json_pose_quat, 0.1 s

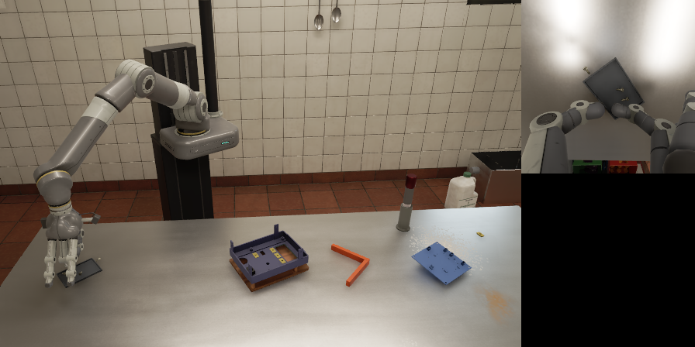R 400 -575 45, 3 -1 -100, 87 -48 3, 10, tips 0 -18 158, 30 124 157, 0 16 161, -30 125 157. Base. Camera 1587 -640 883, -75 47 -47, 54 84 -2
{"arm": {"position": [0.400, -0.575, 0.045], "rotation": [0.010, 0.861, 0.508, 0.009], "gripper": 0.010, "thumb": [0.000, -0.018, 0.158], "index": [0.030, 0.124, 0.157], "middle": [0.000, 0.016, 0.161], "ring": [-0.030, 0.125, 0.157]}, "base": [0.000, 0.000, 0.000]}

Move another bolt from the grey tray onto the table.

{"arm": {"position": [0.403, -0.592, 0.041], "rotation": [0.011, 0.915, 0.403, 0.003], "middle": [0.000, 0.016, 0.160], "ring": [-0.030, 0.124, 0.157]}}
